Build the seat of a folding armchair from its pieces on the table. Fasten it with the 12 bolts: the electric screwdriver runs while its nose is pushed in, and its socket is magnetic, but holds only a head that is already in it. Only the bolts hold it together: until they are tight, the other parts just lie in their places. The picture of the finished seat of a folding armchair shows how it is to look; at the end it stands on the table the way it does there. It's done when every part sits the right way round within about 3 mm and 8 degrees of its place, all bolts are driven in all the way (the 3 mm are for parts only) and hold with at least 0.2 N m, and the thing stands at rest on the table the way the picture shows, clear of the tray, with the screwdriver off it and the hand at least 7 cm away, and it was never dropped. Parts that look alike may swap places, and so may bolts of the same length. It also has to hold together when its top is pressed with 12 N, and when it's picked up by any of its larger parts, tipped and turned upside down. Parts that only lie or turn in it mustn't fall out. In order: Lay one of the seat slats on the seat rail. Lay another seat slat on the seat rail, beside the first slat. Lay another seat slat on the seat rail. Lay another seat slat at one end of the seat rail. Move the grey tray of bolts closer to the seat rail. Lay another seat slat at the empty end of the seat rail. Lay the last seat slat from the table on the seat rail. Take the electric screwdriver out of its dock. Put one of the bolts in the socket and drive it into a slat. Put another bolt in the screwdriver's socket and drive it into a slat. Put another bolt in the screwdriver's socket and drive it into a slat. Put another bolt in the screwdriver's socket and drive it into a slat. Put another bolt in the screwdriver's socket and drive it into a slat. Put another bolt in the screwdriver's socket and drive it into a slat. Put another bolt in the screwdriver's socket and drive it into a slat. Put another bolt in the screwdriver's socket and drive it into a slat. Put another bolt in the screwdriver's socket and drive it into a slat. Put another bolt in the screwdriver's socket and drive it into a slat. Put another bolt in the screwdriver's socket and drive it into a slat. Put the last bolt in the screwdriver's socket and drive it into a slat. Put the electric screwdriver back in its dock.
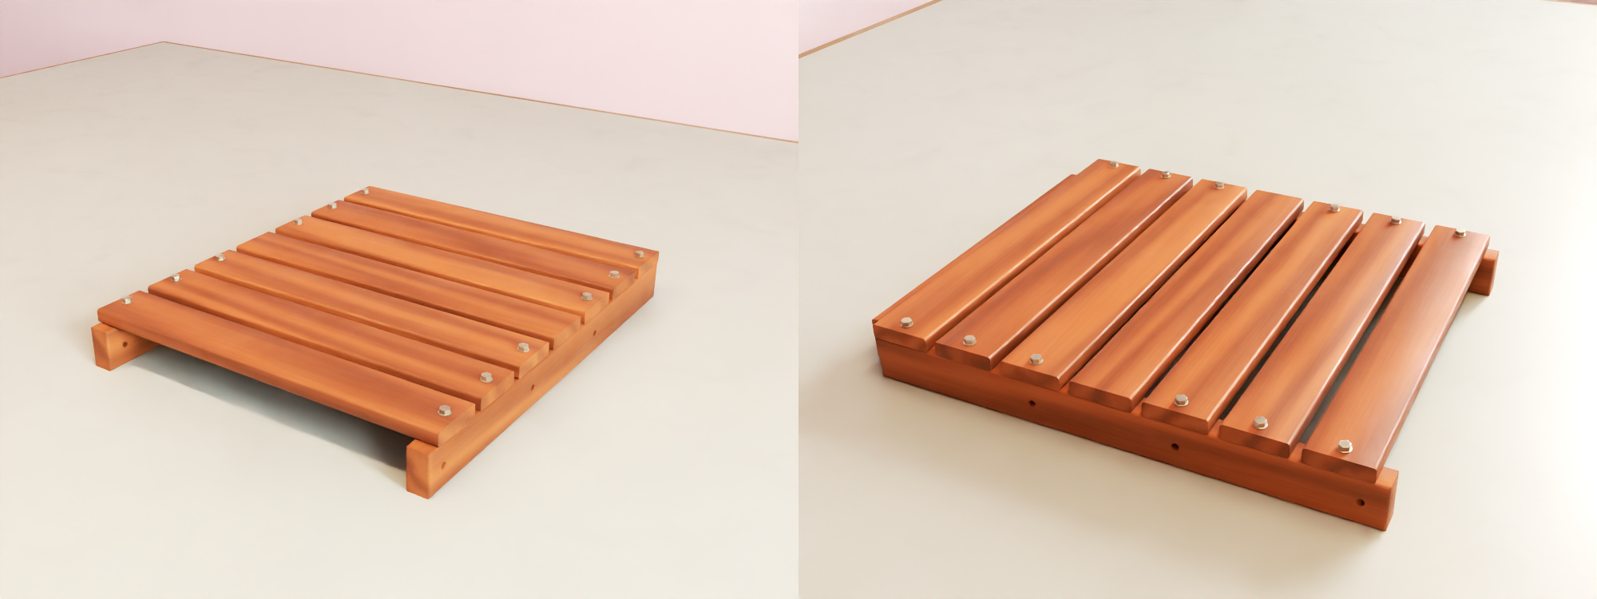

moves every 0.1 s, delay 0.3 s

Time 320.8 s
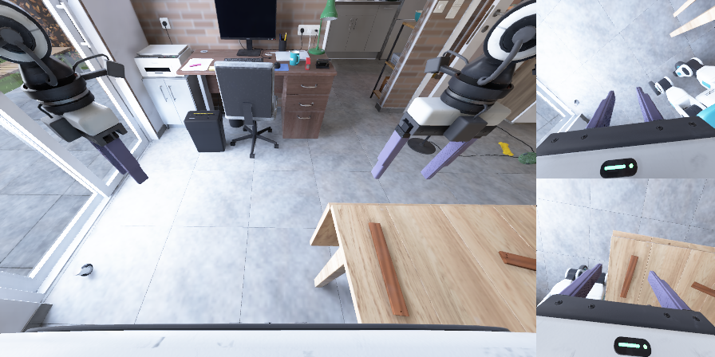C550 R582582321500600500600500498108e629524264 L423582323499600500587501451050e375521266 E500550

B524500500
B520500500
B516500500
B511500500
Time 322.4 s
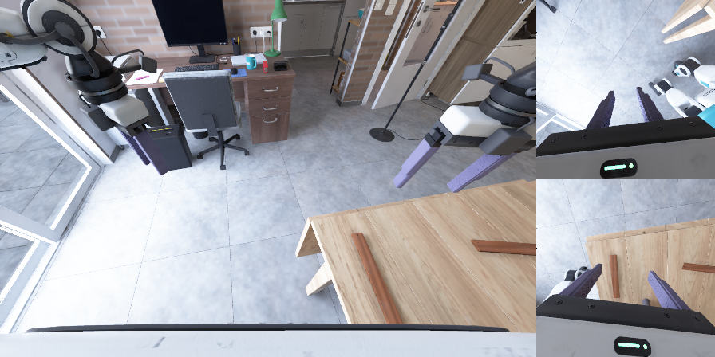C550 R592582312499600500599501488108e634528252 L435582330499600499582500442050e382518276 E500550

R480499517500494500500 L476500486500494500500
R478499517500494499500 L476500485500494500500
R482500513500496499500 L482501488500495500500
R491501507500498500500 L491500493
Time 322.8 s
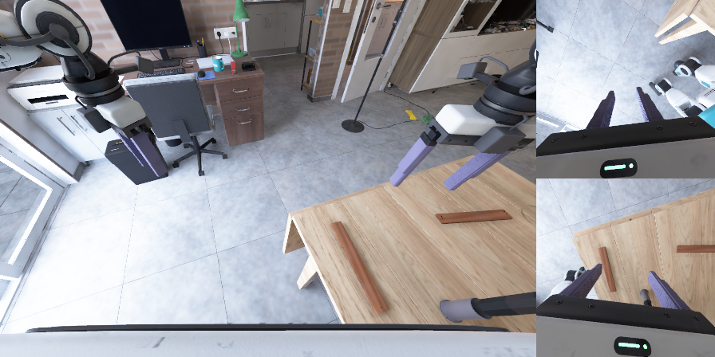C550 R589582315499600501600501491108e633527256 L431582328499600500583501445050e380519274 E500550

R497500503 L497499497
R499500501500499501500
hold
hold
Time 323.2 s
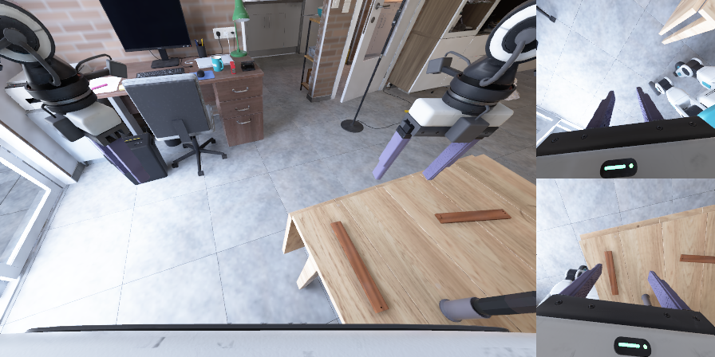C550 R582582321500600500600500498108e629525264 L424582323499600500587501451050e375521267 E500550

hold
hold
R500500500 B501500500
B510500500
B525500500
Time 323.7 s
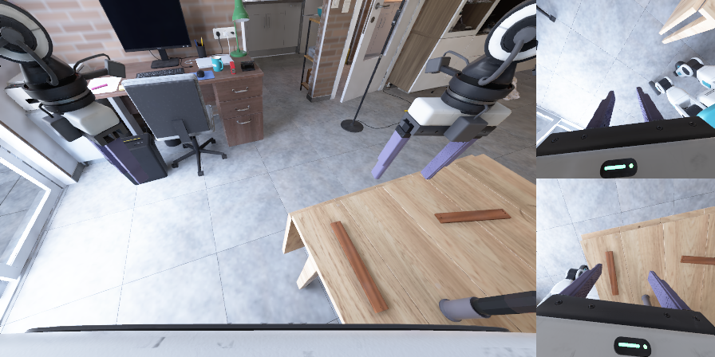C550 R582582321499600500600501499108e629525264 L424582323499600500587501451050e375521267 E500550

B539500500
B544500500
B539500500
B526500500
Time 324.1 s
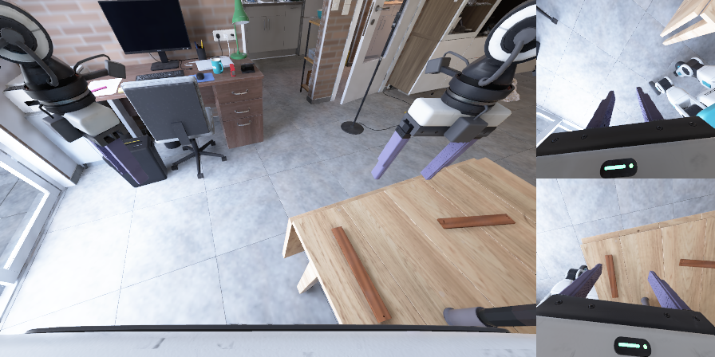C550 R582582321499600501600501498108e629525262 L424582323499600500587501451050e375521265 E500550

hold
hold
hold
hold
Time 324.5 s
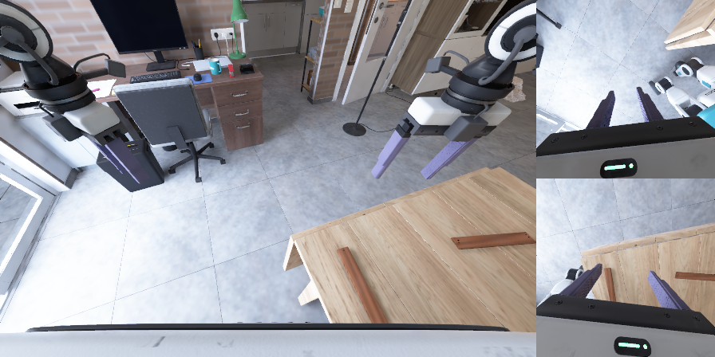C550 R582582321499600500600501498108e629525263 L424582323499600499587501451050e375521265 E500550

hold
hold
hold
hold
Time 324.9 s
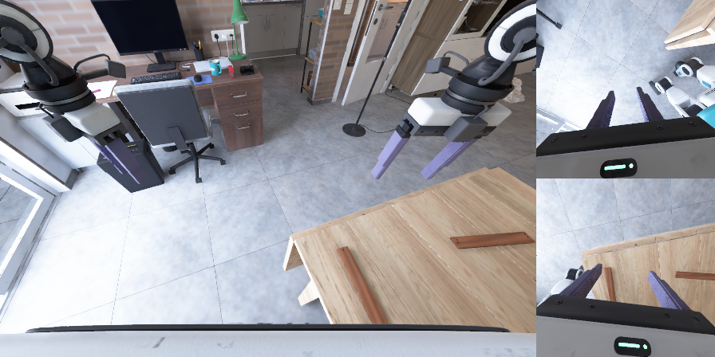C550 R582582321499600500600501498108e629525264 L424582323499600500587501451050e375521266 E500550

hold
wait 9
R505503499500502500497
R514507497500506500507
R523510496500510500504
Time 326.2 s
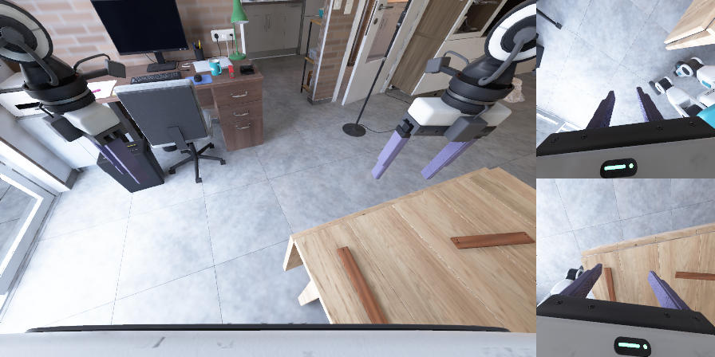C550 R582582321499600500600501498108e629525264 L424582323499600500587501451050e375521267 E500550

R528512495500512500500
R533514495500514500490
R537518496500516500491
R540520496500518499496
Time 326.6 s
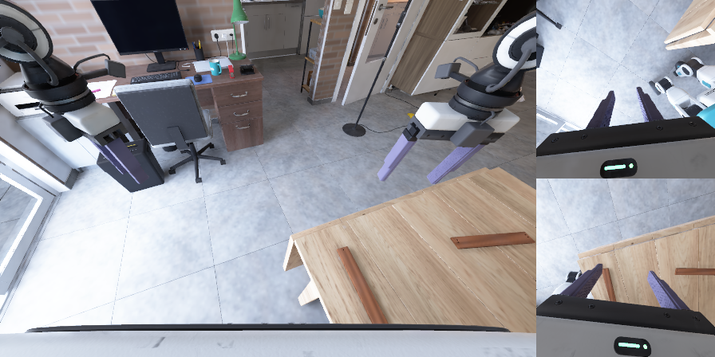C550 R587584320499600500599501490105e631527260 L424582323499600500587501451050e375521267 E500550

R541520494500518499500
R542519493500518500490
R544517494500519500500
R544518493500519499495
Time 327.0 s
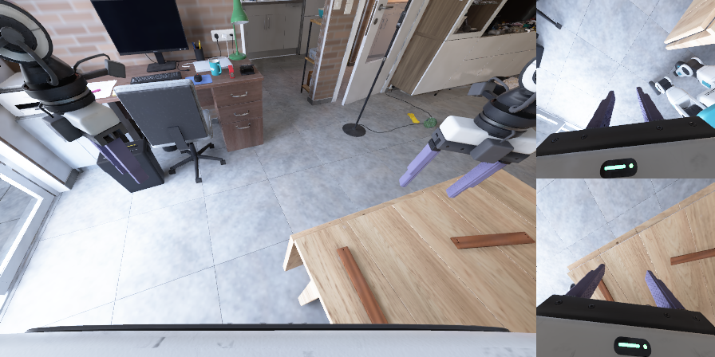C550 R603592317499600500594501466095e635532250 L424582323499600500587501451050e375521267 E500550

R543520493500518499500
R543520493500518499495
R544519493500518499500
R544518493500518499494
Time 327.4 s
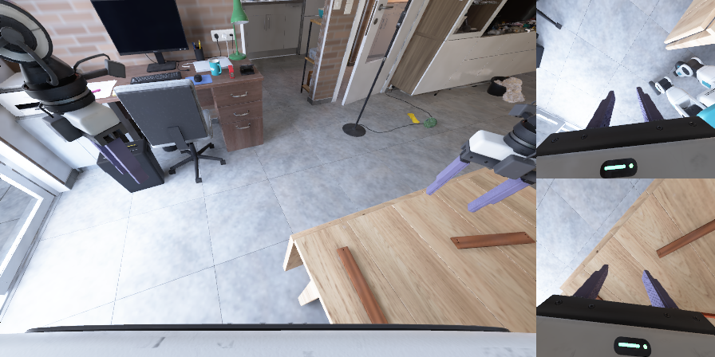C550 R622600314499600500580501440080e638535241 L424582323499600500587501451050e375521267 E500550

R544519493500518500500
R543519493501518500495
R543519493501519499500
R542519492500519499495
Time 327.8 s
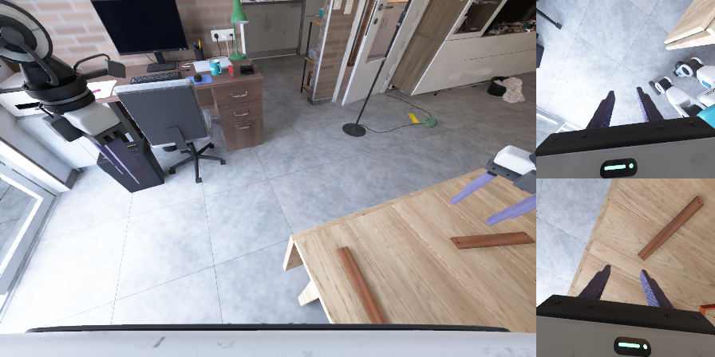C550 R639608310499600500563500422069e639537236 L424582323499600500587501451050e375521267 E500550

R542519492500518499500
R539518493500516499496
R534516493500514499500
R528512495500512499497e498499513
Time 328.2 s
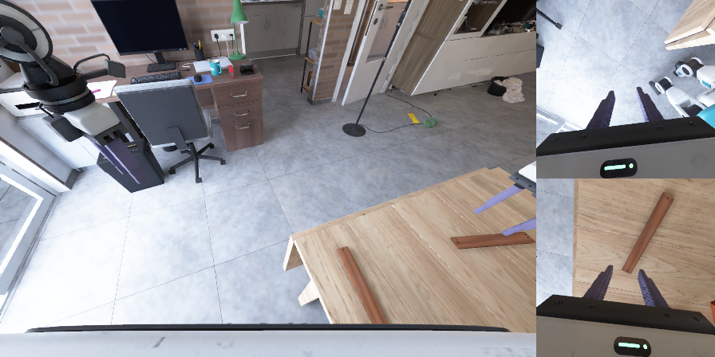C550 R661618306499600500535500406059e639538237 L424582323499600500587501451050e375521267 E500550

R524509497500511499500
R517506499500507499500
R508503499500503499500
R502500500
